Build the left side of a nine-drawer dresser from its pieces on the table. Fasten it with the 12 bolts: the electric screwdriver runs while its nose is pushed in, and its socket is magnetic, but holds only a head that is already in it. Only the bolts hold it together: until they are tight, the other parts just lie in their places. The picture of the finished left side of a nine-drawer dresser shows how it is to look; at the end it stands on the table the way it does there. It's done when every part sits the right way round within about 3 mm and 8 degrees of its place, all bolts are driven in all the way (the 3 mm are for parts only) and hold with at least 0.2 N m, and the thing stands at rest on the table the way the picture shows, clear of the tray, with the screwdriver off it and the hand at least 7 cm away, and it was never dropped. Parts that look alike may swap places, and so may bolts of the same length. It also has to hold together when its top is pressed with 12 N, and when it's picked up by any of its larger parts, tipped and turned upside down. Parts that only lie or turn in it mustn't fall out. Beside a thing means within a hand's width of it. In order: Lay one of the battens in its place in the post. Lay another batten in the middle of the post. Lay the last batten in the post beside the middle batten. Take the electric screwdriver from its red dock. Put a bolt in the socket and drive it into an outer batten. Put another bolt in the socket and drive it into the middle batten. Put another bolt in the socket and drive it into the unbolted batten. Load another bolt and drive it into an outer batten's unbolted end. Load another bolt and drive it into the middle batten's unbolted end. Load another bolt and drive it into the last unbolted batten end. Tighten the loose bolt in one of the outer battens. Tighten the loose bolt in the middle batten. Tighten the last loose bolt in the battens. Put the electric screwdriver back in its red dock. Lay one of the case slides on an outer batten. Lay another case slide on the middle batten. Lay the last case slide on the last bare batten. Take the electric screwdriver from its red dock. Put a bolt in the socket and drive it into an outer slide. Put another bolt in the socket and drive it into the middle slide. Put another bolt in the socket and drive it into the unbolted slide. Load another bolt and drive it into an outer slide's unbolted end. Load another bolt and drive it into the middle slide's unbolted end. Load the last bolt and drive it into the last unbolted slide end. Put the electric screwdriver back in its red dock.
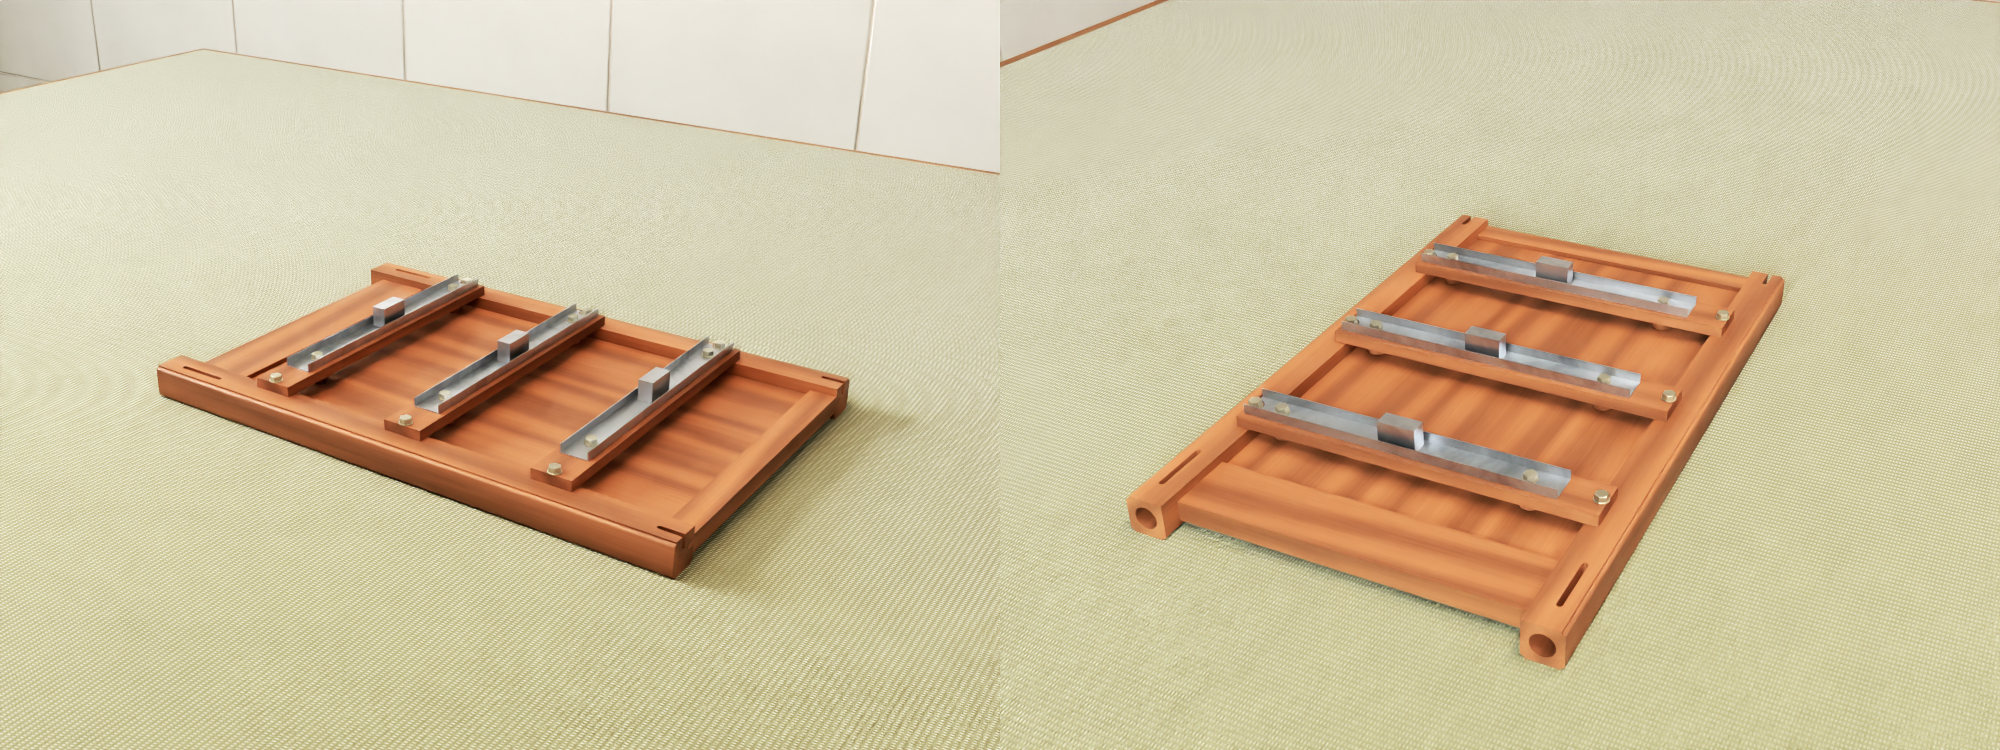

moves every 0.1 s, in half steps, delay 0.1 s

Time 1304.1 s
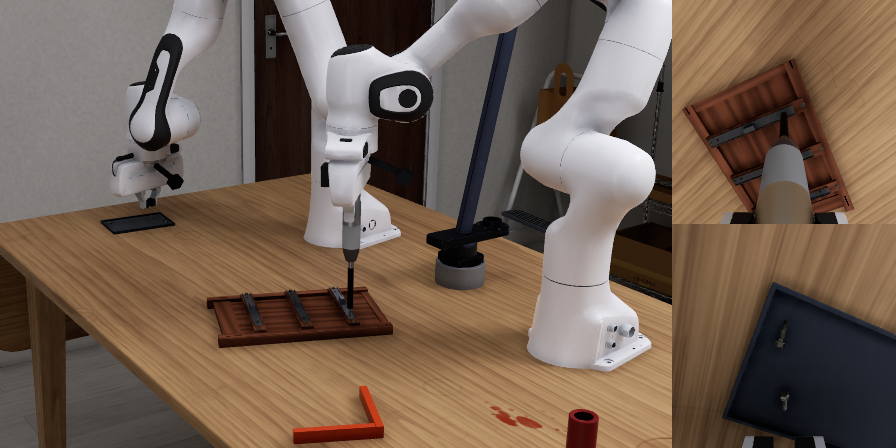C518 R396689853500600500439500421011e457547827 L512643697502600500481500402032e615534696

R498522499500498500500
R498518501
R499514502
R502510501
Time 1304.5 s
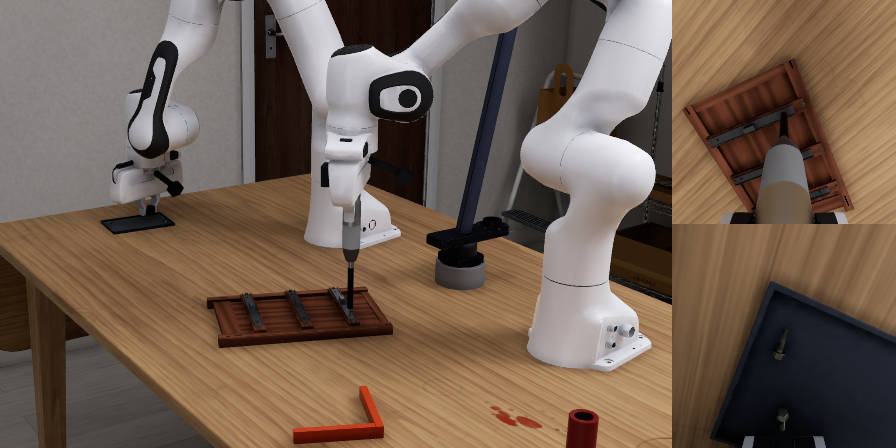C518 R396693853500600500440500420011e454550828 L512643697502600500481500402032e615534696

R501506498
R498504499
hold
R500502500
